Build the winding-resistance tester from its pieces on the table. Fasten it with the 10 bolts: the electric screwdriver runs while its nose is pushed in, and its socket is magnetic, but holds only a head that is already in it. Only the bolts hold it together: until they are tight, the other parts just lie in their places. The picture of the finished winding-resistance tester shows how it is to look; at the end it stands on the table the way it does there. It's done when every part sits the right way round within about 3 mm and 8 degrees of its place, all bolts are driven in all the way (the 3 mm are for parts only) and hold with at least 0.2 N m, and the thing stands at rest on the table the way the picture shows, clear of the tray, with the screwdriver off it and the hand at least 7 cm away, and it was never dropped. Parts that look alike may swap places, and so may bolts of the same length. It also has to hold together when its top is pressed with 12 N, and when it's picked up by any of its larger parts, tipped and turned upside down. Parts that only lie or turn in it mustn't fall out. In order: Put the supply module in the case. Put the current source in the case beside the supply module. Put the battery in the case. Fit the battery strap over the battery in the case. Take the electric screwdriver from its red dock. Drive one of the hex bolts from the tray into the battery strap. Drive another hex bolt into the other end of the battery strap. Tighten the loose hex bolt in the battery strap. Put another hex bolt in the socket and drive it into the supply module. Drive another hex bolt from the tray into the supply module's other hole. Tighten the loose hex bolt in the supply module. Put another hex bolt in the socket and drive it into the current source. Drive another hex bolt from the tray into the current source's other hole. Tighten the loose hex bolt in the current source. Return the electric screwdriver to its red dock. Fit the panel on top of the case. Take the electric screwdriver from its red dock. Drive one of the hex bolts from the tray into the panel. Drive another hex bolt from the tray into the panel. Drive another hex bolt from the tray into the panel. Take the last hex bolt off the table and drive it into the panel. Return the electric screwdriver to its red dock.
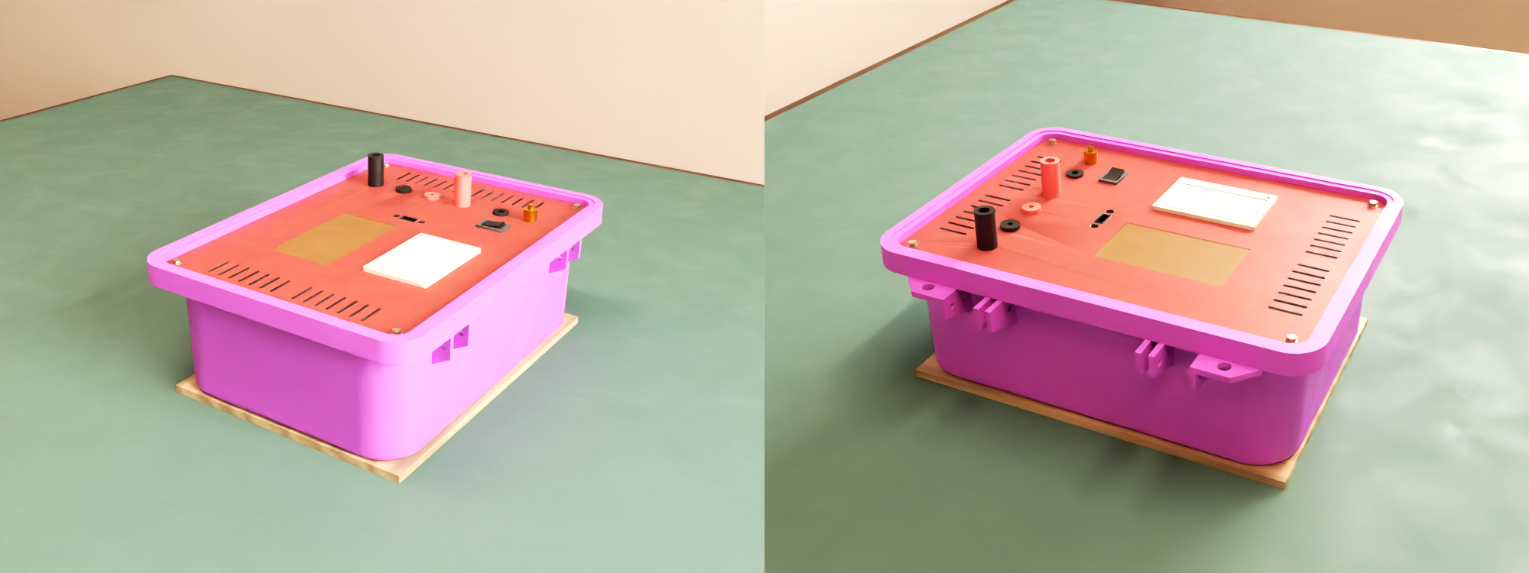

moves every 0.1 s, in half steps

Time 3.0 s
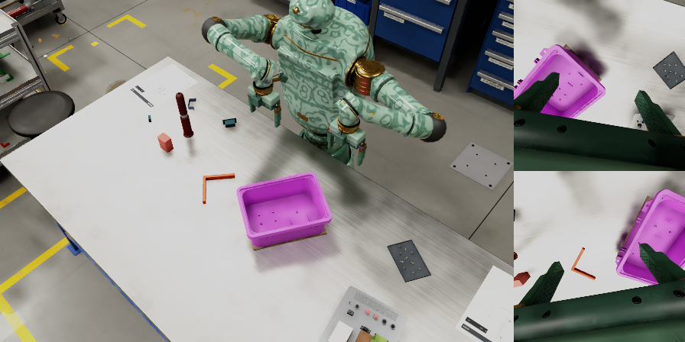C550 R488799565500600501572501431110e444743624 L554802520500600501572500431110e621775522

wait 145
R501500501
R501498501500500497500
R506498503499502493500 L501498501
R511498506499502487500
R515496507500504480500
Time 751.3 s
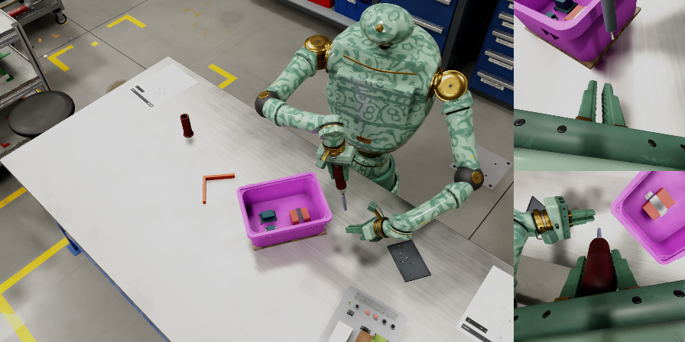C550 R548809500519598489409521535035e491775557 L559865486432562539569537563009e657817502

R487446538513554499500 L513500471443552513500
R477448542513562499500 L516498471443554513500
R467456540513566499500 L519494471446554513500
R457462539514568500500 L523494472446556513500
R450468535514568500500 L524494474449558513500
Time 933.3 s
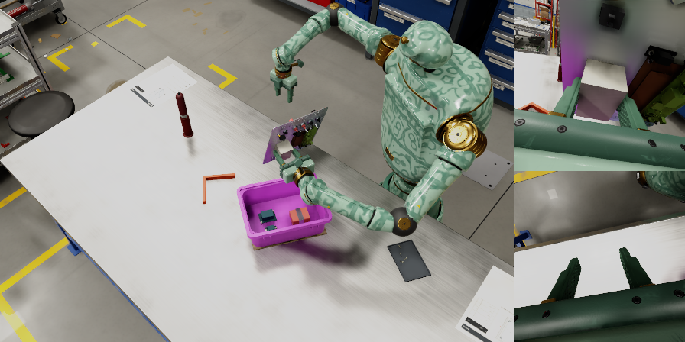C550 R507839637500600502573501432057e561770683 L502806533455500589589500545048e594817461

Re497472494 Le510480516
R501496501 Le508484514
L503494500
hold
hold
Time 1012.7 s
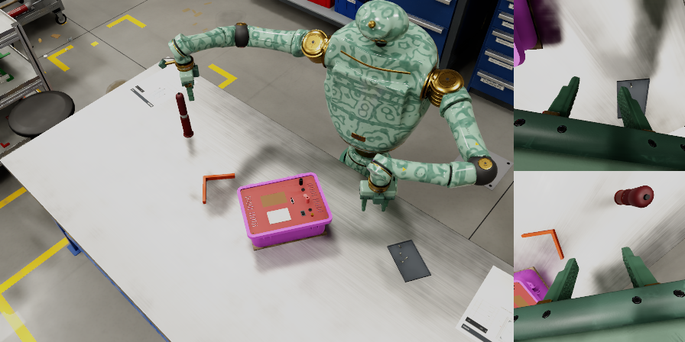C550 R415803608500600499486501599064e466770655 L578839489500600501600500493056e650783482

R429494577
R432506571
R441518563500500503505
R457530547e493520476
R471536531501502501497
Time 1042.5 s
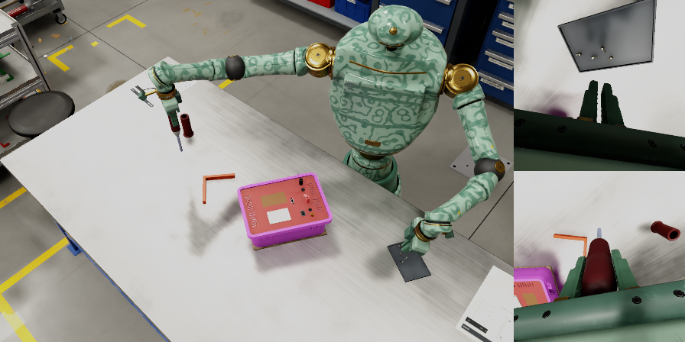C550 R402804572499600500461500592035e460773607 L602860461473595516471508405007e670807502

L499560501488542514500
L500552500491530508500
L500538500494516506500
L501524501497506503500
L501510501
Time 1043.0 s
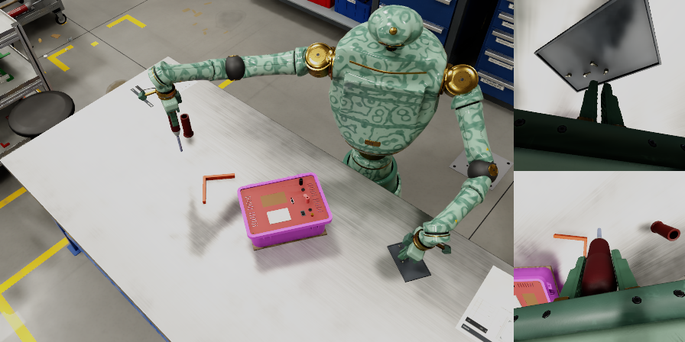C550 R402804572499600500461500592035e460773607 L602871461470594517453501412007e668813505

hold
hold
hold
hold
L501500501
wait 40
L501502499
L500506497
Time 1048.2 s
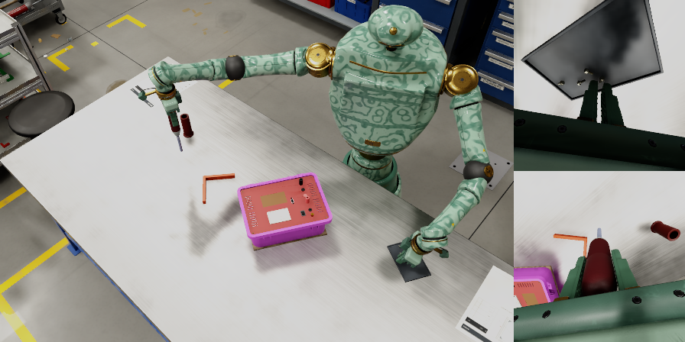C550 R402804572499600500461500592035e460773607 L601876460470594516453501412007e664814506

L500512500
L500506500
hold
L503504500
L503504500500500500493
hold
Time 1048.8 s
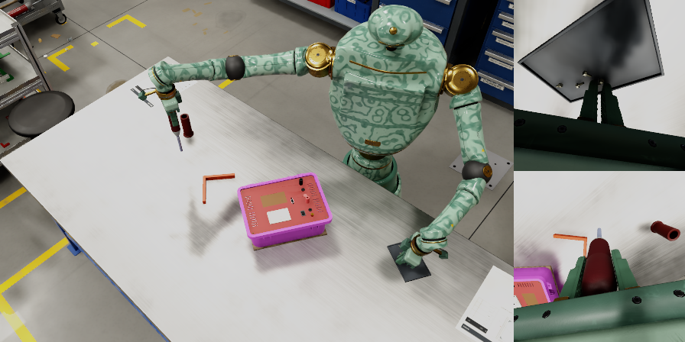C550 R402804572499600500461500592035e460773607 L601877460470594516453500412006e664815506

hold
L501504501
L501502501
L501494501
L501484501500498500500
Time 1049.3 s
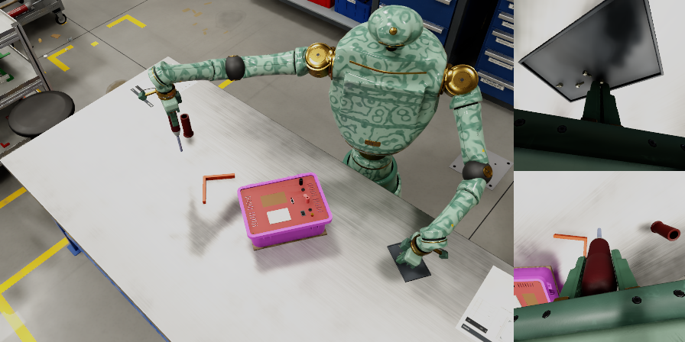C550 R402804572499600500461500592035e460773607 L601876460470594516453500412002e664815506

L499468501503490500500
L494458503508480500500
L489458508514466500500
L484462512521452499500
L480472517527440499500
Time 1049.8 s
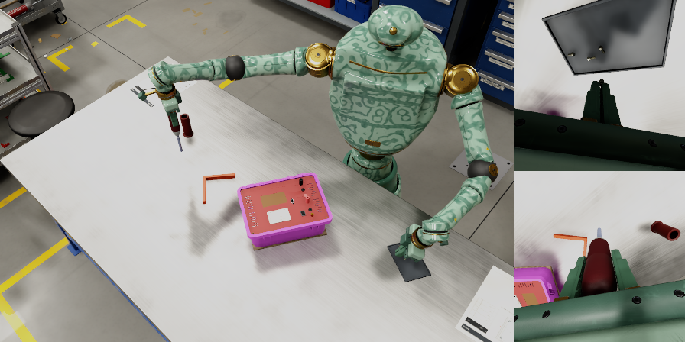C550 R402804572499600500461500592035e460773607 L599867461467593517477510403002e667812504

L473482521530432499500
L470490524534430498500
L470490524535428499500
L468490525538430499500
L470492526540432498500
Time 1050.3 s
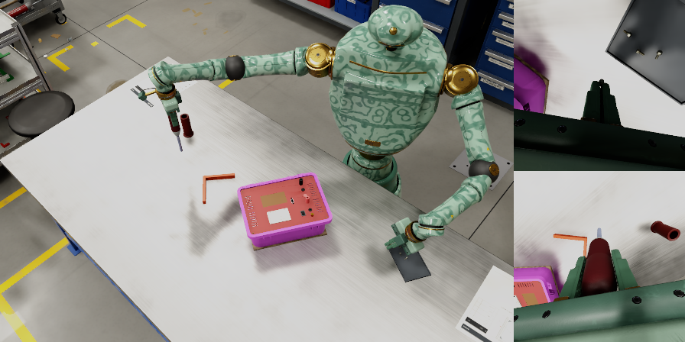C550 R402804572499600500461500592035e460773607 L590864468455587521545542421002e669813505

L471494525540432498500
L473496524541432496500
L471494525544434496500
L471494525545436495500
L468494525547436497500
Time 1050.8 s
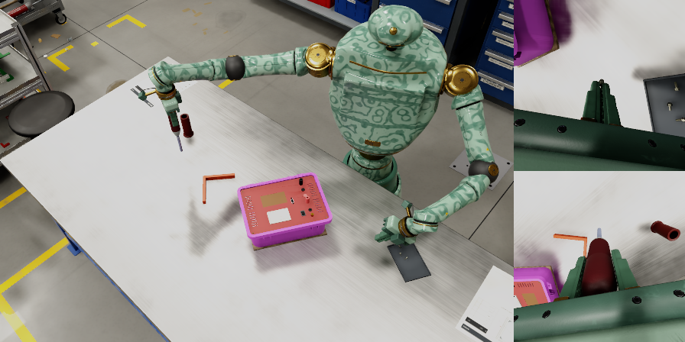C550 R402804572499600500461500592035e460773607 L582863475445580523579559483002e669814507

L468494525547436497500
L470494524550438497500
L473494524551440495500e496512510
L471494525552442494500
L470494526554442495500
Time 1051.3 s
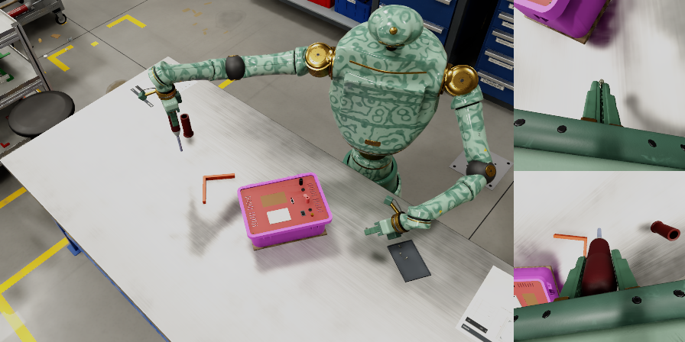C550 R402804572499600500461500592035e460773607 L573861481435572524570546555002e668817509

L471494525554444495500
L471492522555446494500
L474492519551452495500
L477494517544458496500
L484494512533470496500
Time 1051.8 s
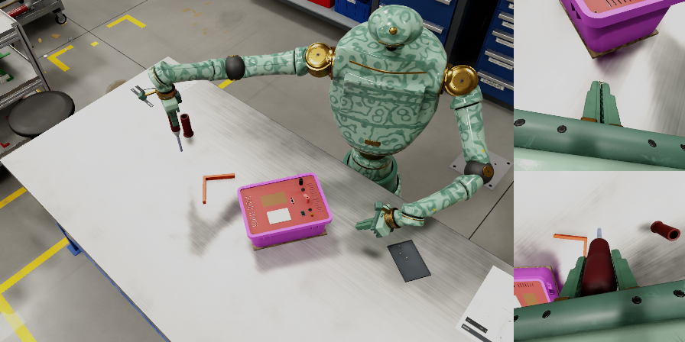C550 R402804572499600500461500592035e460773607 L566860486427564524540510591002e668819510

L490496510523482498500
L496496504510490499500
L500498503503496500500
hold
hold
L501500499
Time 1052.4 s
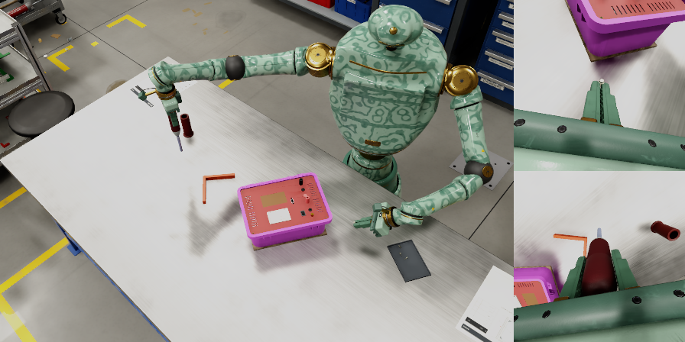C550 R402804572499600500461500592035e460773607 L565859487426563524531500595002e667819510

hold
hold
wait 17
R509496497
R520496492
R537494484499498499500
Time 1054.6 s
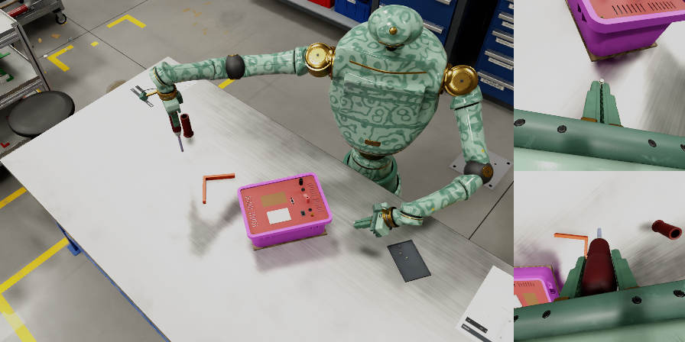C550 R404804571499600500461500592035e461773609 L565859487426563524531500595002e667819510

R553492474499498496500
R570490466497496494500
R584490458497496494500
R588490456499496493500
R588490456499496493500
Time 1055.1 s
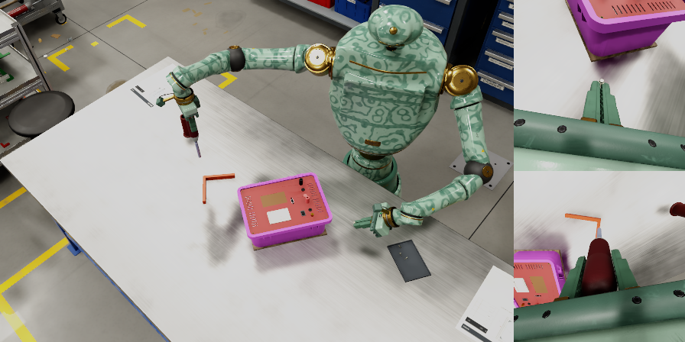C550 R422803561503600499458502591035e461770617 L565859487426563524531500595002e667819510

R587488455496496493500
R587488455496496493500
R587486455497496494500
R586484456497496494500
R583484456497496494500
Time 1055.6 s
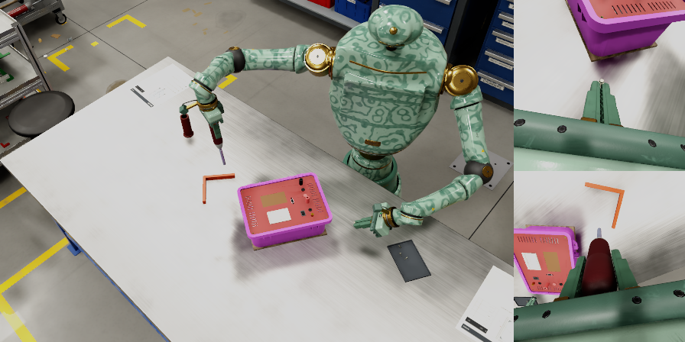C550 R443801550507600497455506589035e461770615 L565859487426563524531500595002e667819510

R584486455497496494500
R587486455497496494500
R588486456496496493500e498498463
R587484455496496493500
R586482453497496494500e499494450
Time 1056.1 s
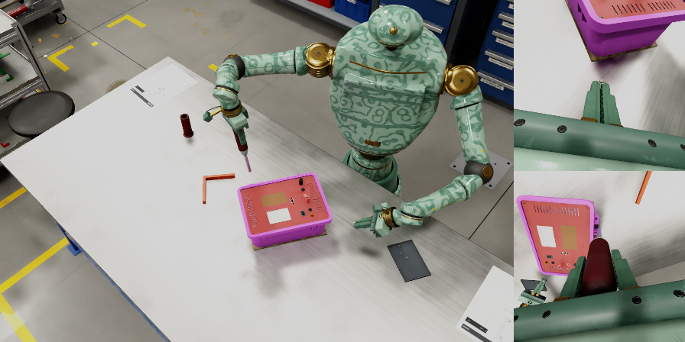C550 R468798537513599494452511587035e460772605 L565859487426563524531500595002e667819510

R586482453497494494500
R586482453497496494500
R587484455497496494500
R586486456497496494500
R584486455
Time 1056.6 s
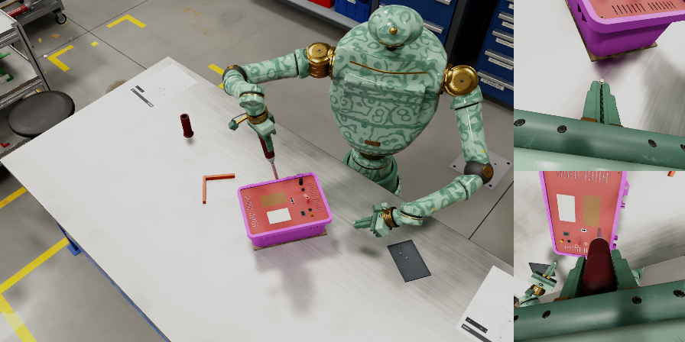C550 R491794524518598494449515585035e462772589 L565859487426563524531500595002e667819510

R583488453497498497500
R583488453
R583488453
R583490456
R586490459
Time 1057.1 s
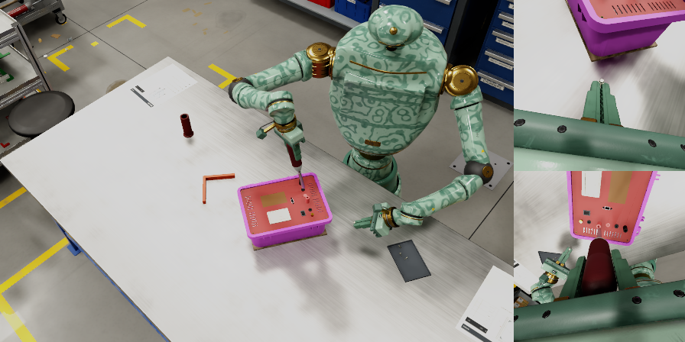C550 R514792511519598493448516584035e469771569 L565859487426563524531500595002e667819510

R583492459
R583498456
R584504455
R584508455e556510434
R580516459
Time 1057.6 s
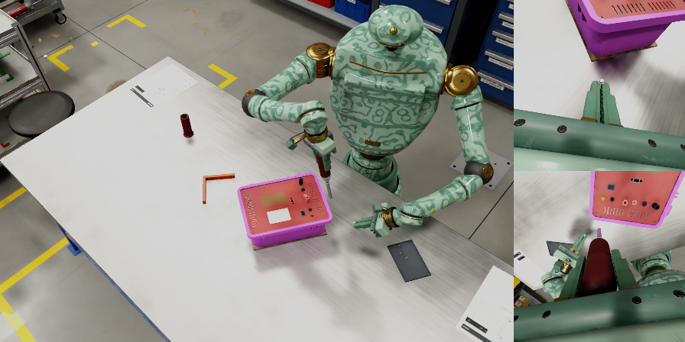C550 R536793499519598493448516584035e482770551 L565860487426563524531500595002e667819510

R574524462
R564538469
R554550475
R538554485
R523552492e521550493
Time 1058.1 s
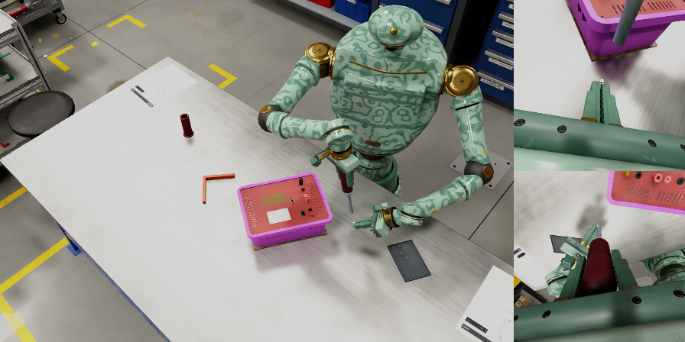C550 R553804491519598493448516584035e494778541 L565860487426563524531500595002e667819510

R511540497
R504526499
R503512500
hold
hold
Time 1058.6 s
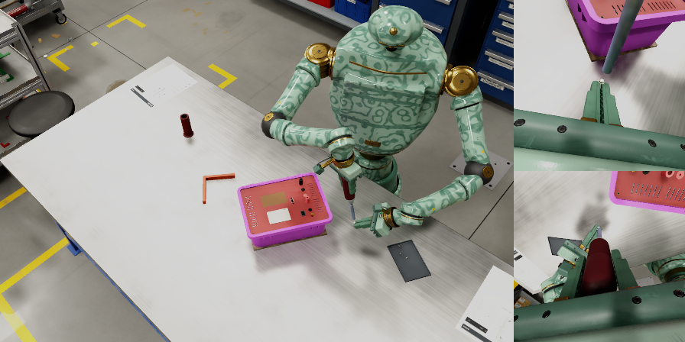C550 R554811491519598492449516584035e496784541 L565859487426563524531500595002e668819510

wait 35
R500498500
R503502500
R507506499500500497500
R507508499
R506508497
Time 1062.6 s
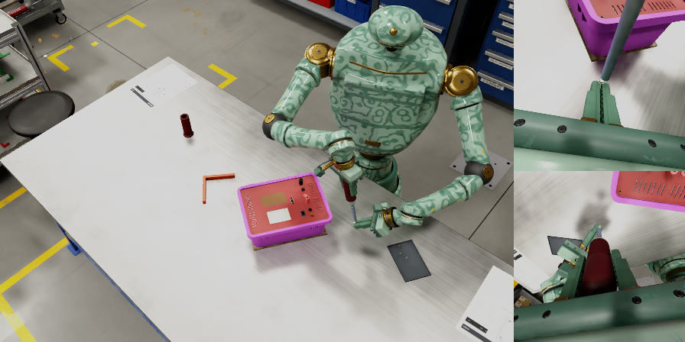C550 R556813490520598493449517584035e497786541 L565859487426563524531500595002e667819510

R504506499
R500506500
R497506503
R497504503
R497504503 L501496501
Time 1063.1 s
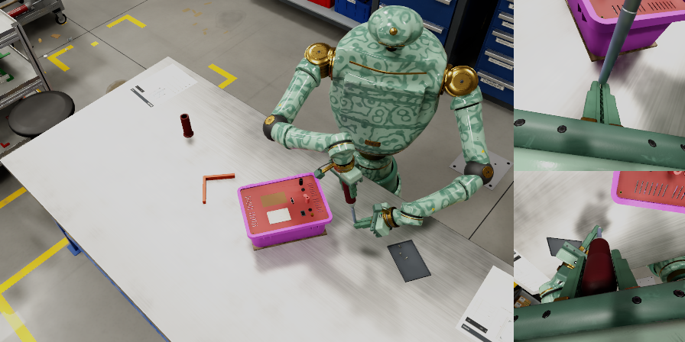C550 R555816490520598493449517584035e497788542 L565859487426563524531500595002e667819510

R497502503
R497502503
R501496501
hold
hold
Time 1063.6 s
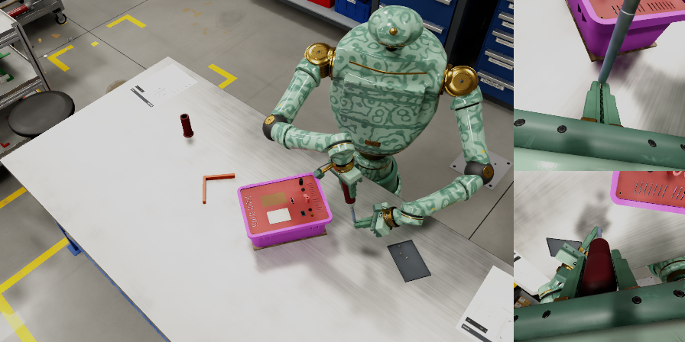C550 R555816490520598493449517584035e497788542 L565859487426563524531500595002e668819510

hold
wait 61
R500498500
R500500497
R501502496
R504500499
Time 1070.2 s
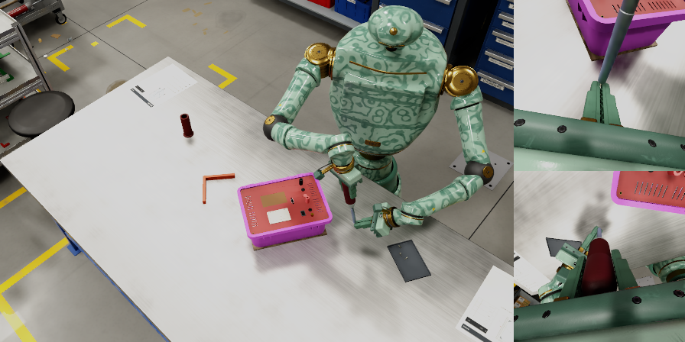C550 R555816490520598494448516584035e497788541 L565860487426563524531500595002e668819510

R504500504499500499500
R500500506 L500496503
R497500506
R496500501
R497500497
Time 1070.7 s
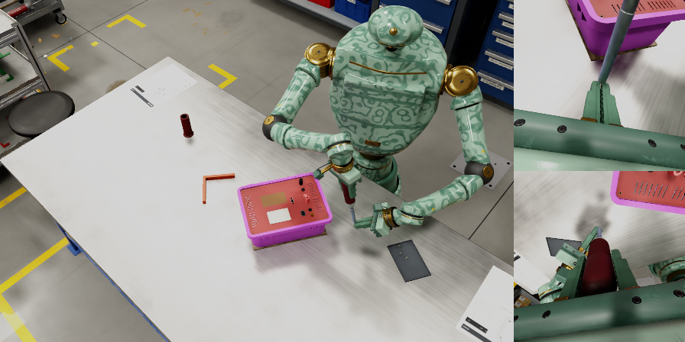C550 R555816490521598493449517584035e497789542 L565859487426563524531500595002e668819510

R501498496
R504498496
R506498500
R503498503500510500500
R501498504506536497500
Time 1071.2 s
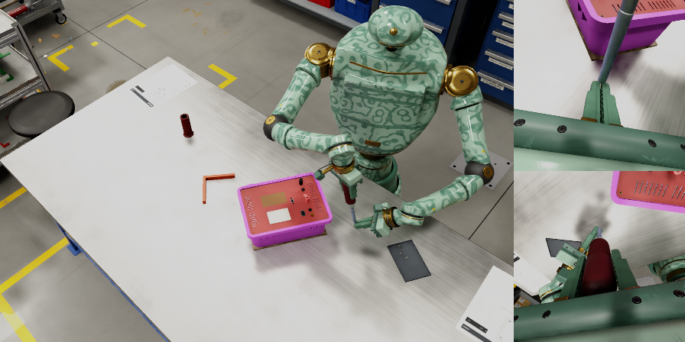C550 R555816490520598494451515586035e497787541 L565859487426563524531500595002e668819510

R499500501511562495500
R500500500514572495500
R500498500516576496500e493484501
R500498500516576496500
R500498500514576495500
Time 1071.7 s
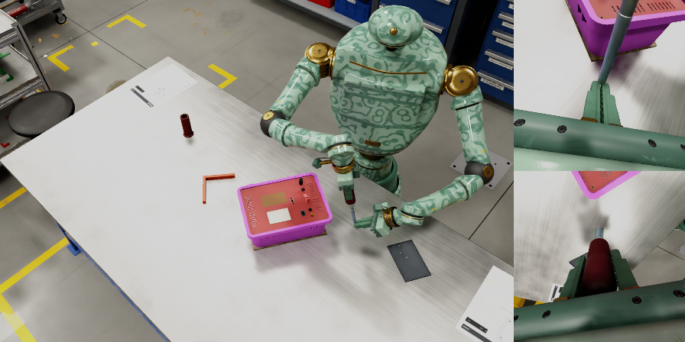C550 R555816490520598494514503599035e495783542 L565859487426563524531500595001e668819510

R500498500514574495500
R500496500513564496500
R500496500507536499500
hold
hold
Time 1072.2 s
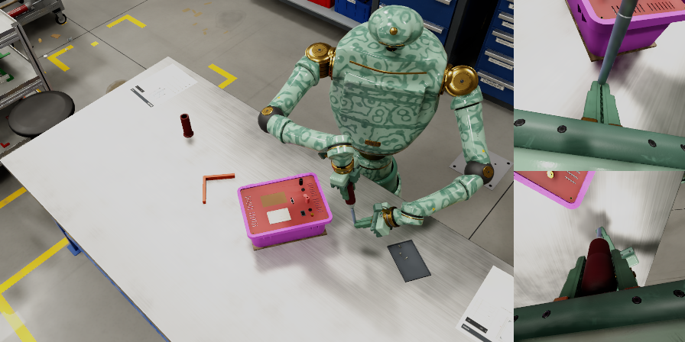C550 R555816490520598495555493583035e493779542 L565859487426563524531500595001e668819510

hold
hold
hold
hold
hold
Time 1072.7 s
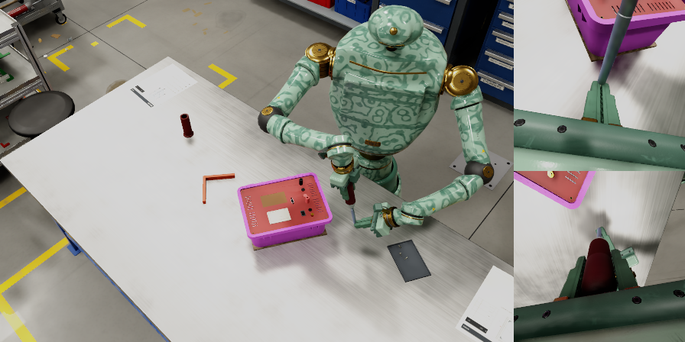C550 R555816490520598495555493584035e493779542 L565859487426563524531500595001e668819510

hold
hold
hold
hold
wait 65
L501498501500500500514
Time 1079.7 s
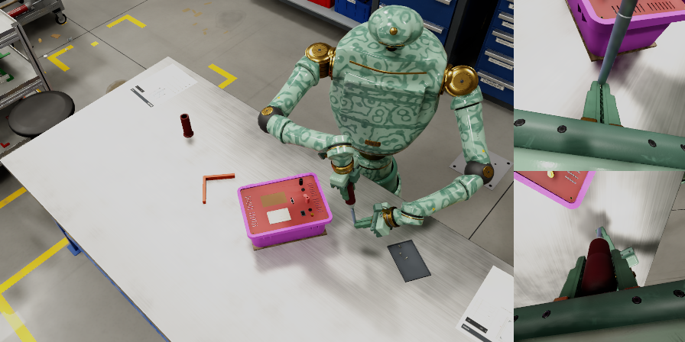C550 R555816490520598495554493584035e493779542 L565859487426563524531500595002e668819510

L501500501500500500508
hold
L499500501
hold
L503498500497502500500
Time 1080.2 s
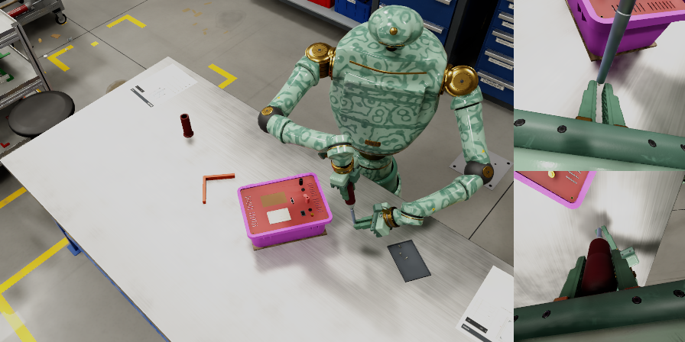C550 R555816490520598494555494584035e493779542 L565859487426563524531500595009e668819510

R500496503 L504498499493504498500
R500488503 L510492496483512497500
R497478503 L517480492473522495500
R486464505 L527464485461532494500
R474452511 L536454479451542492500
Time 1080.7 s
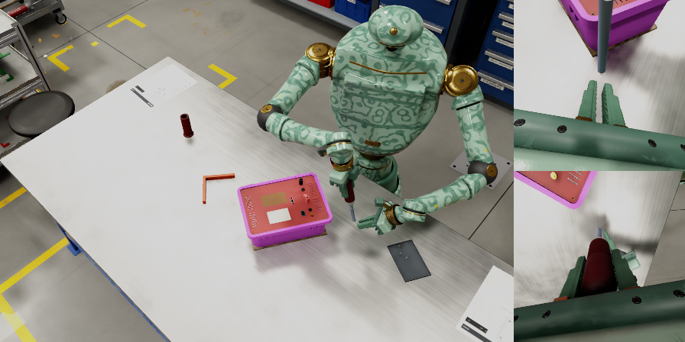C550 R554812490520598494555494584035e492776542 L569855485432570522546518587009e670815507

R460446516 L544448474446548491500
R446446522 L551448467445552489503
R433452526 L556454463448556486503
R420462530e451488547 L561462460449560485500
R415472533 L564474457454562484496
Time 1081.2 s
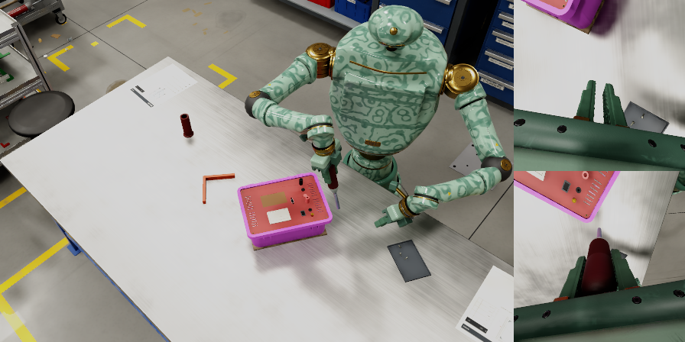C550 R538800496520598494555494584035e482769551 L583843476449585513582544537012e675803501

R413478534 L569488456455562482500
R413478534500498503500 L569508459459564481500
R413480534499494504500 L564528463462566478500
R412482532500490506500 L554548467464566477500
R410486534501488507500 L541564474468566475500
